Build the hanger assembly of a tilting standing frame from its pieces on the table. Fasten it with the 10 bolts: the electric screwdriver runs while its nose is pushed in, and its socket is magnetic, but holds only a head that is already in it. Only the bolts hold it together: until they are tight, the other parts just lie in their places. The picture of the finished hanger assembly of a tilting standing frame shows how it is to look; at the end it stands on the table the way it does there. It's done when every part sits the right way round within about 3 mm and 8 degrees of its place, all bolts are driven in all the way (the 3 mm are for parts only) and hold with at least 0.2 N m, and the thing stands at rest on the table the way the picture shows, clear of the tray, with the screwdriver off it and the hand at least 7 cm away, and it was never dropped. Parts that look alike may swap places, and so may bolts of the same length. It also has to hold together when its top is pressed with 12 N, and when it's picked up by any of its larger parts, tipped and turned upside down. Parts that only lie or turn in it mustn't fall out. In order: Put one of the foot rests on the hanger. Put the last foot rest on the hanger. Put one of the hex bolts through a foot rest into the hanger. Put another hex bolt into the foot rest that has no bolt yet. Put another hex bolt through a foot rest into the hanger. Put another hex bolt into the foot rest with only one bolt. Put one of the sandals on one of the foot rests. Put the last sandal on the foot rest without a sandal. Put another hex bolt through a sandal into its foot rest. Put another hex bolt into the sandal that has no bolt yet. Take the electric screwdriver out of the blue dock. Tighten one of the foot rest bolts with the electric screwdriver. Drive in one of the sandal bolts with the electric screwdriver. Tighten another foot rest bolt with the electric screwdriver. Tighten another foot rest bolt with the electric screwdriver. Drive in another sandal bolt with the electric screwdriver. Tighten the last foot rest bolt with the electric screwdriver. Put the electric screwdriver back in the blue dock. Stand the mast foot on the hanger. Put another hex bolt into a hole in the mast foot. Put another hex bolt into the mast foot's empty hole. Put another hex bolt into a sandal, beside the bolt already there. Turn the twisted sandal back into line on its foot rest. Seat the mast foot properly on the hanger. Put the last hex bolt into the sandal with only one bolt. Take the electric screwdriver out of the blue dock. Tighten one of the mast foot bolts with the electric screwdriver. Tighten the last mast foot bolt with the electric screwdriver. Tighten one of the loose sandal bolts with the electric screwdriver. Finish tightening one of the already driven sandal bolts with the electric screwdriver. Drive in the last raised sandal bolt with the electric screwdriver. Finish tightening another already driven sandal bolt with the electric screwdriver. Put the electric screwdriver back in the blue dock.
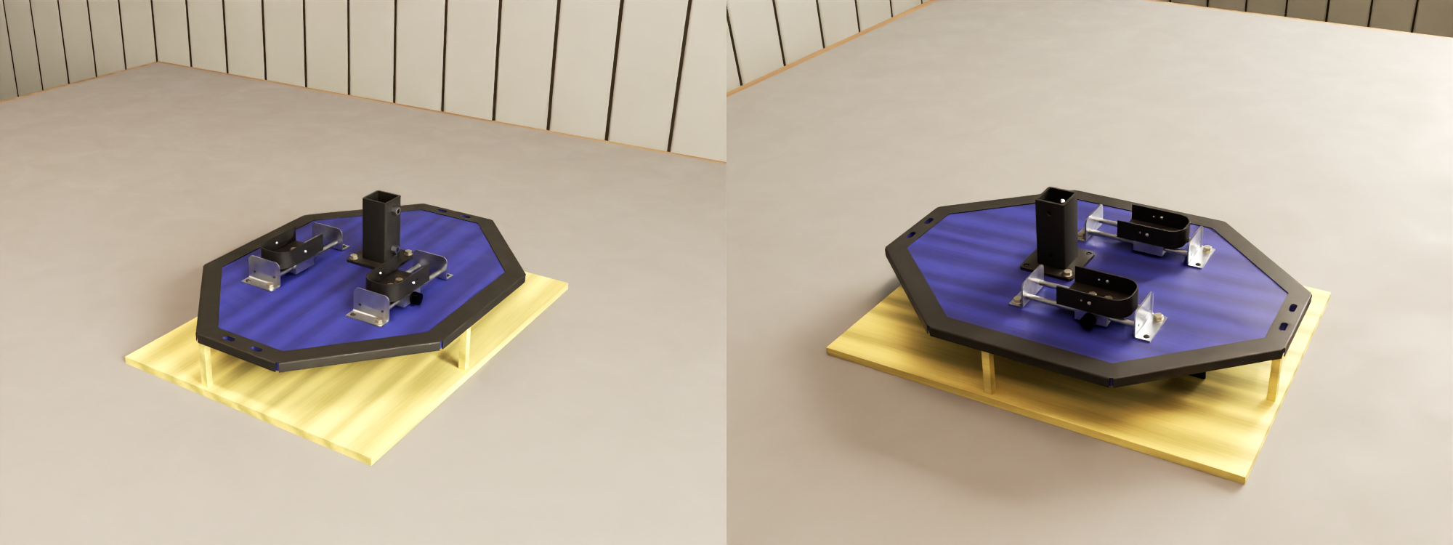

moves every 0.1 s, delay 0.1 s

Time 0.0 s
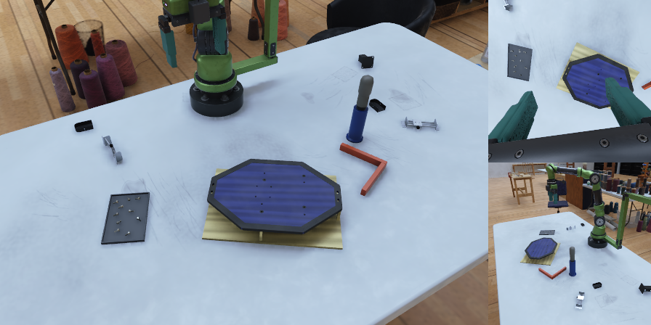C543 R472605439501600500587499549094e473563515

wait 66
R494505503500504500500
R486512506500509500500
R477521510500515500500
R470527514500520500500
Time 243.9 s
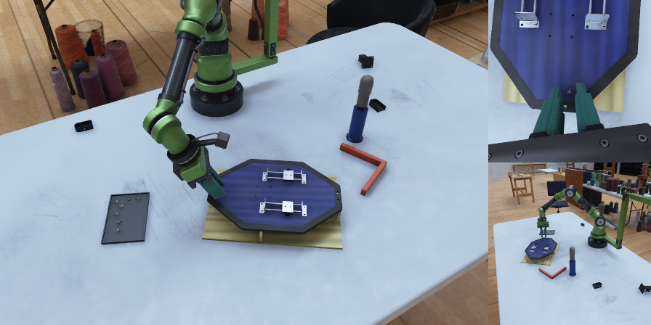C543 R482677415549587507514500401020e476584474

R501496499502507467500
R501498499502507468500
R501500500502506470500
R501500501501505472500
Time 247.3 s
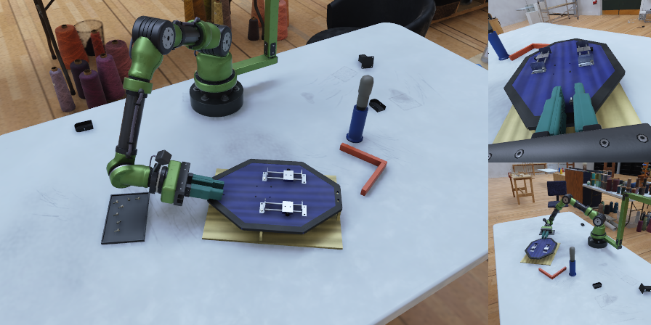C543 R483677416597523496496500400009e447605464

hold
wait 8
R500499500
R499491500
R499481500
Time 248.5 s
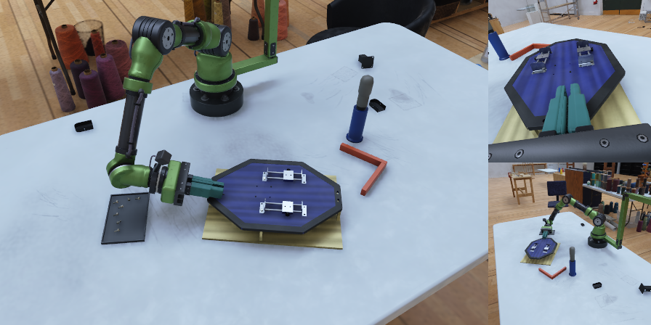C543 R483677416597523497497500400006e447605464

R500473500
R500470501
R501468502500500501500
R503468502500500503500
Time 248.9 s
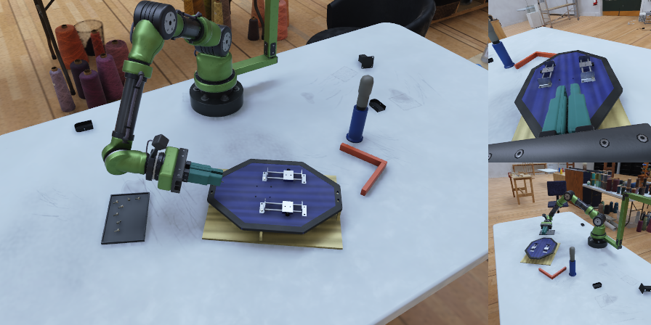C543 R483665416597523496496500400006e448598468

R513472503500500509500
R525478506501500516500
R534489509501500523500
R538500510501501527500
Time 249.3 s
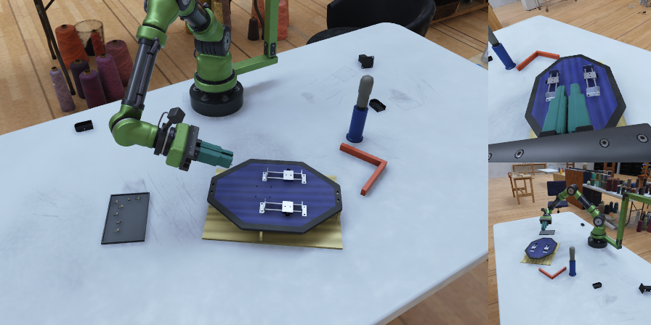C543 R491654418592540496496500400006e457585476

R539505511502501529500
R539506511502501529500
R538506511502501529500
R537505511502501529500
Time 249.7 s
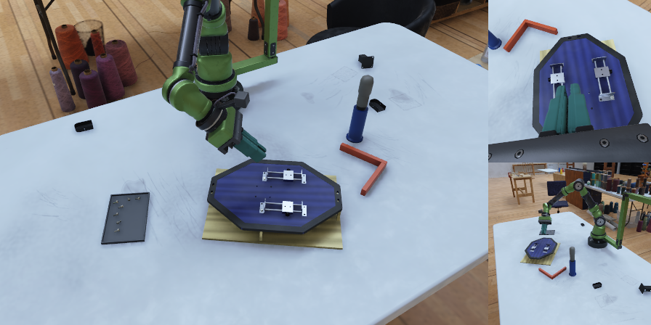C543 R508656423567574497495500400006e476573488

R537503511502502529500
R537502511501502529500
R537503511501501528500
R536504511502501528500
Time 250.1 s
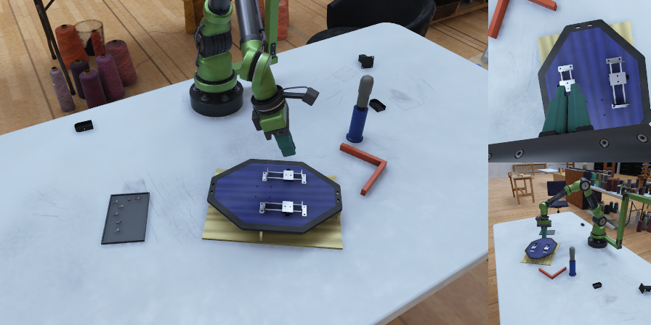C543 R524658428529596498493500400006e489570497

R530512509502502524500
R523522507501502519500
R513529504501501511500
R505531502
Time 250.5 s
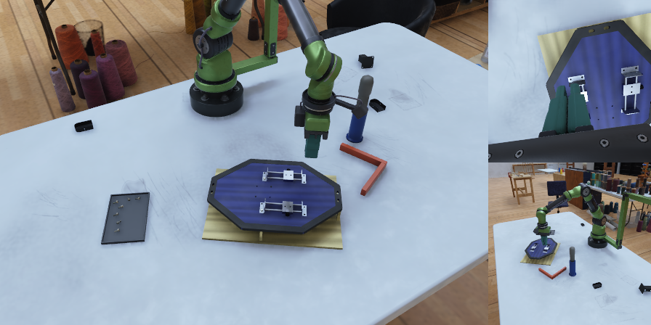C543 R535665432497600500491500400006e505576497

R500528500500500501500
R499523500
R499514500
hold
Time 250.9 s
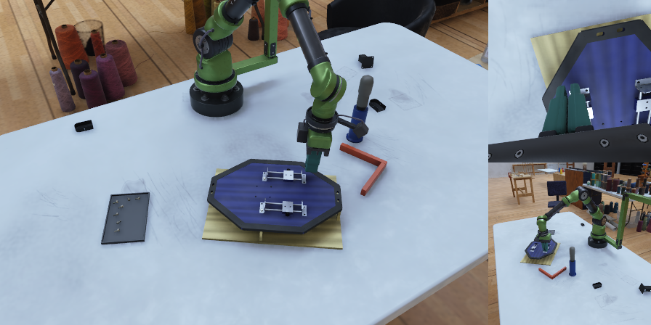C543 R536676432495600500491500400006e510581494

hold
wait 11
R500502499
R498506497
R498508496
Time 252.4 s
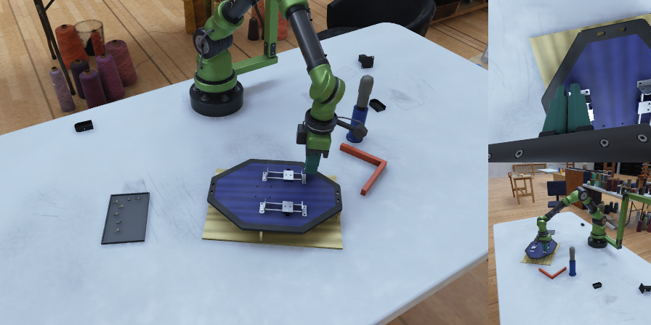C543 R536676432495600500491500400006e510581493

R499506498
R500504500
R500503501
R500503501
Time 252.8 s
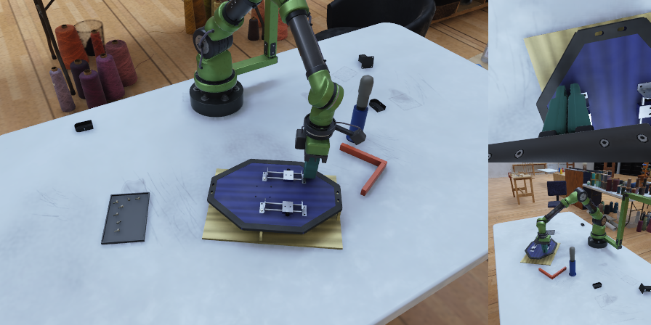C543 R535679431495600500491500400006e511582492

hold
hold
hold
hold
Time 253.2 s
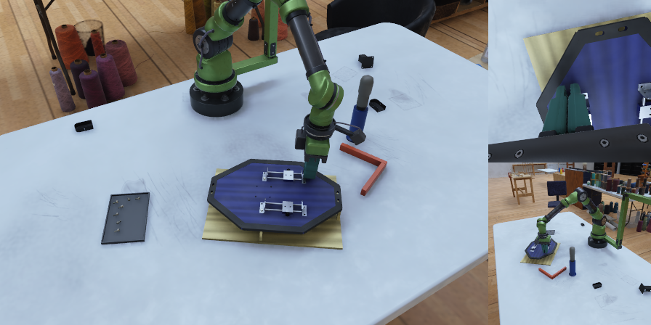C543 R535679431495600500491500400006e511582492

hold
hold
R501502501
R501502502
hold
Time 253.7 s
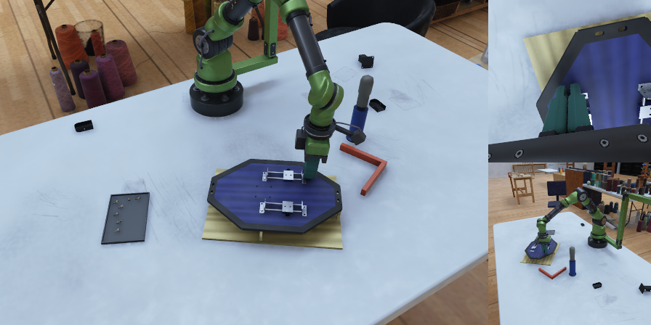C543 R535679431495600500491500400006e511582492

hold
R501502503
hold
R501502503
hold
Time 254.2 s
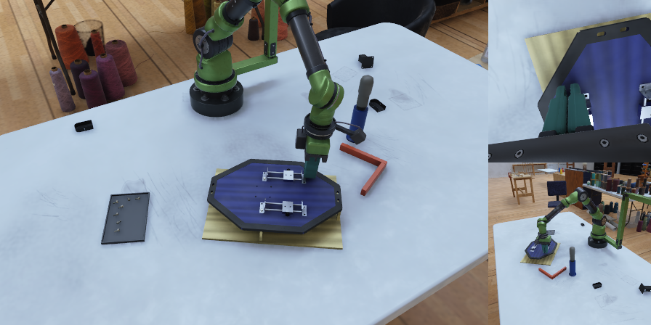C543 R535679431495600500491499400006e511582492

hold
R501502501
hold
hold
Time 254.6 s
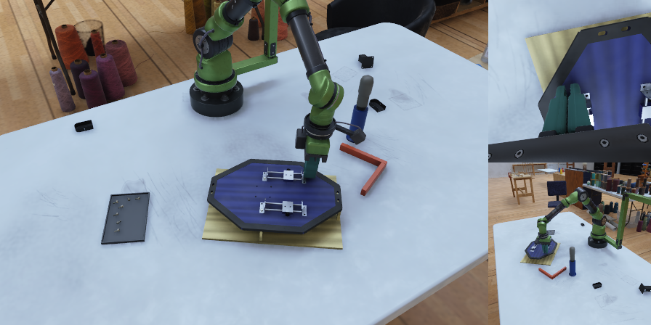C543 R535680431495600500491500400006e511582492

hold
hold
hold
R501501501
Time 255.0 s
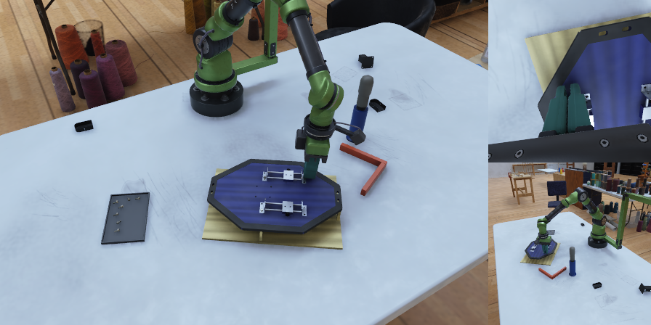C543 R535680431495600500491500400006e511582492

R501502501
R501502501
R501501501501500499514
R501501501501500499504
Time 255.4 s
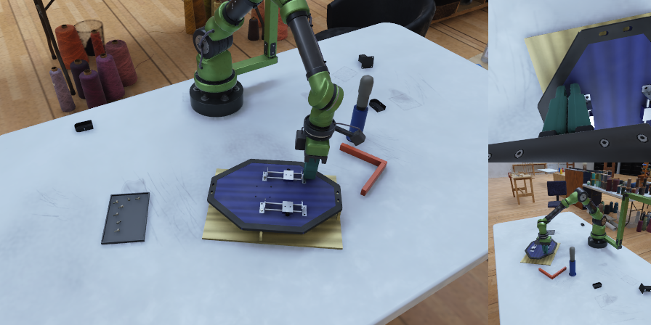C543 R535680431495600500491500400006e511582492

hold
R501500501500500500500
hold
hold
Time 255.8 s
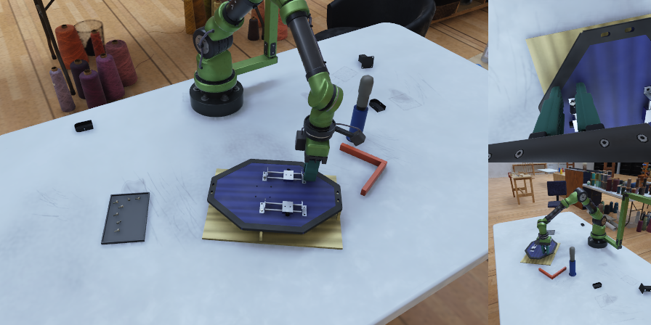C543 R535681432495600501491500400020e511582492

hold
hold
hold
hold
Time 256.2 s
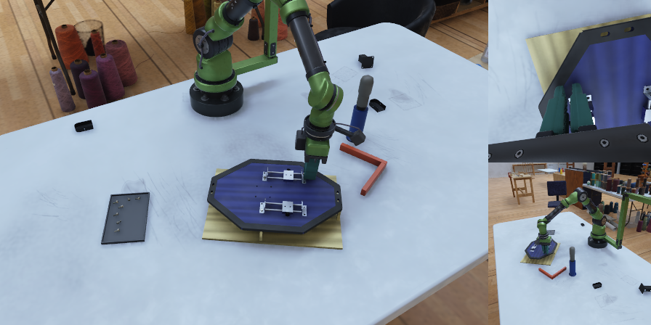C543 R535680432495600501491500400010e511582492

hold
hold
hold
hold
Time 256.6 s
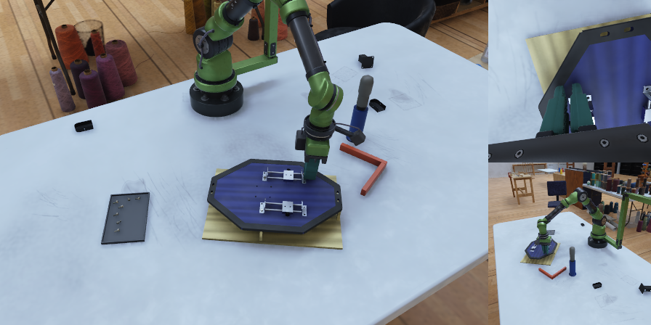C543 R535680432495600501491500400010e511582492

hold
hold
hold
hold
